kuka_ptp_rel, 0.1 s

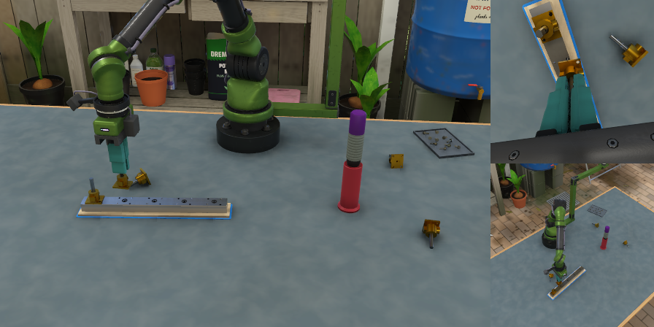R joints 18 26 -19 102 -8 63 -144, 349 -229 104, -1 -1 -100, -100 6 1, 6. Camera 1293 145 668, -86 -10 -50, -11 99 -1

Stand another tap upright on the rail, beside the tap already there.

PTP_REL {A1 0.20, A2 0.87, A3 0.73, A4 -0.42, A5 0.06, A6 -0.57, A7 -1.42}
GRIP(0.0)
